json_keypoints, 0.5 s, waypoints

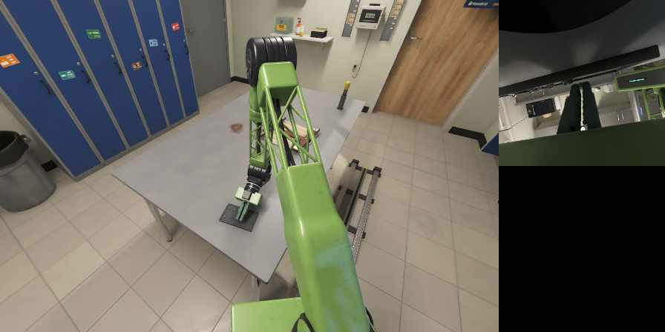R 488 191 18, -77 45 -45, -50 -86 0, 6. Base. Head -5 42. Camera 23 187 748, 74 -7 -67, -9 -100 0
{"arm": {"points": [580.7, 137.4, 72.2, 494.7, 202.4, 18.0, 481.7, 180.1, 18.0]}, "base": [0.0, 0.0, 0.000], "head": [-0.089, 0.733]}

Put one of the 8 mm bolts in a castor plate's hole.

{"arm": {"points": [736.3, 110.0, 166.9, 659.4, 150.0, 83.4, 655.9, 130.7, 79.7]}, "base": [0.2, -0.1, 0.000], "head": [-0.086, 0.734]}
